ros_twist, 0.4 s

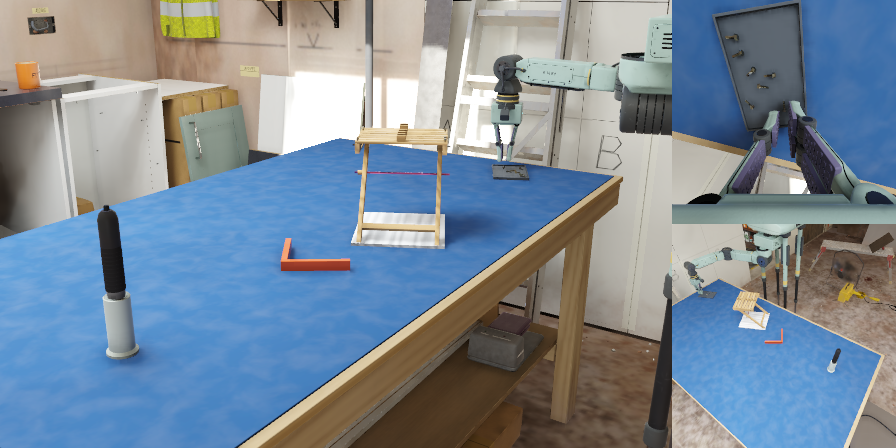R 696 -408 43, -1 0 -100, 95 31 -1, 11. Base. Camera -122 1554 529, 56 -77 -32, -81 -58 -1

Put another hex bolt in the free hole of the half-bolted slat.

twist: {linear: {x: -0.005, y: 0.018, z: -0.036}, angular: {x: 0.00, y: -0.03, z: 0.13}}
gripper: {position: 0.011}
cmd_vel: {linear: {x: 0.000, y: 0.000}, angular: {z: 0.000}}
